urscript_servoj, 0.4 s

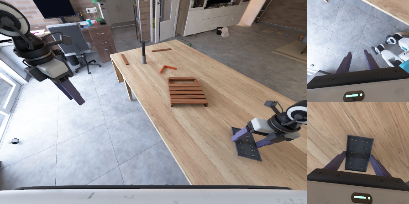R joints 85 93 -107 115 -100 70 39, 320 -457 57, 0 0 -100, -26 -96 0, 96. L joints 116 63 -106 108 -77 94 15, 426 315 258, 0 0 -100, -49 -87 0, 50. Torso joints 364. Base. Head 0 50. Camera 148 -1 568, 64 0 -77, 0 -100 0
servoj([1.4902, 1.6155, -1.8743, 2.0016, -1.7391, 1.2217, 0.6816]) # right
rq_move(64) # right
servoj([2.0201, 1.0940, -1.8422, 1.8803, -1.3441, 1.6322, 0.2584]) # left
rq_move(155) # left
set_torso([0.364])
set_base([0.000, 0.000, 0.0000])
set_head([-0.0010, 0.8732])

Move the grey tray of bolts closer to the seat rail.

servoj([1.4942, 1.4585, -1.8785, 2.1070, -1.7840, 1.2422, 0.7860]) # right
rq_move(84) # right
servoj([2.0168, 1.0976, -1.8440, 1.8836, -1.3473, 1.6273, 0.2579]) # left
set_torso([0.366])
set_base([0.000, 0.000, -0.0001])
